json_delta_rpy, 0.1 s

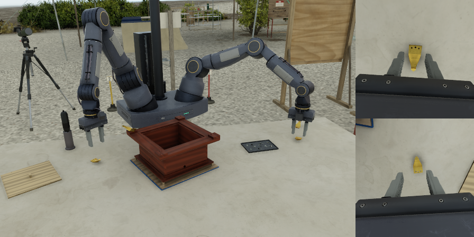R 272 -444 101, 1 0 -100, 34 -94 0, 47. L 567 477 36, 0 -1 -100, 90 44 0, 42. Base. Camera 1470 -656 659, -83 42 -37, 47 88 -3

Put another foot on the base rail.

{"right": {"position": {"x": -5.1, "y": -5.5, "z": -16.1}, "rotation": {"roll": 0.5, "pitch": -0.1, "yaw": 0.3}, "grip": 0.39}}
